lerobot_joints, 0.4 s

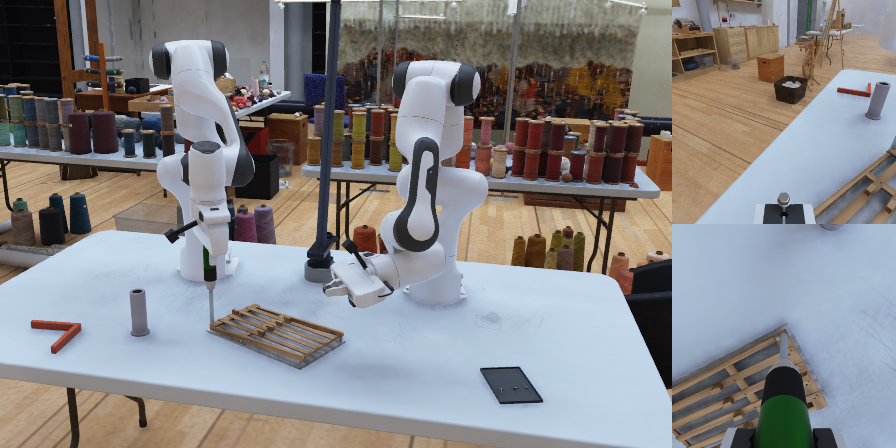R joints 42 -11 -17 151 -5 39 -98, 440 -181 206, 0 0 -100, -80 -60 0, 32. L joints 10 10 0 146 124 65 19, 538 148 191, 49 -85 -19, -86 -50 0, 2. Camera 1976 465 808, -93 -20 -30, -21 98 2
{"right_j1.pos": 42.1, "right_j2.pos": -10.5, "right_j3.pos": -17.2, "right_j4.pos": 151.0, "right_j5.pos": -5.3, "right_j6.pos": 39.3, "right_j7.pos": -97.6, "right_grip.pos": 41, "left_j1.pos": 10.0, "left_j2.pos": 10.0, "left_j3.pos": 0.3, "left_j4.pos": 146.5, "left_j5.pos": 124.1, "left_j6.pos": 65.1, "left_j7.pos": 19.5, "left_grip.pos": 2}

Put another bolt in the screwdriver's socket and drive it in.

{"right_j1.pos": 42.1, "right_j2.pos": -10.4, "right_j3.pos": -17.2, "right_j4.pos": 151.7, "right_j5.pos": -5.4, "right_j6.pos": 38.1, "right_j7.pos": -97.5, "right_grip.pos": 0, "left_j1.pos": 10.0, "left_j2.pos": 10.0, "left_j3.pos": 0.3, "left_j4.pos": 146.5, "left_j5.pos": 124.1, "left_j6.pos": 65.1, "left_j7.pos": 19.5, "left_grip.pos": 0}
